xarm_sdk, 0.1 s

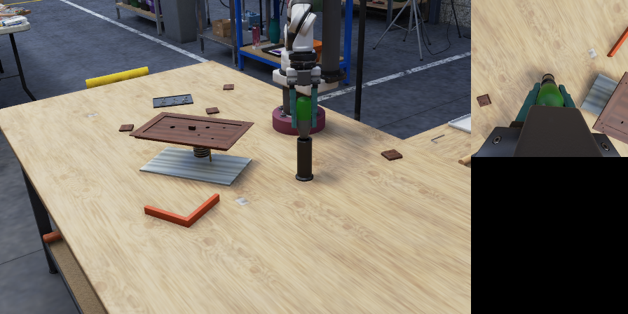R 207 281 157, 12 17 -98, 81 -58 0, 37. Camera 957 1205 667, -45 -77 -45, -84 53 -6
arm.set_servo_cartesian([206.5, 281.0, 157.0, -179.8, -12.1, 54.2])
arm.set_gripper_position(397)

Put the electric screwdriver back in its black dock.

arm.set_servo_cartesian([206.5, 281.0, 149.9, -179.7, -12.2, 54.3])
arm.set_gripper_position(4)
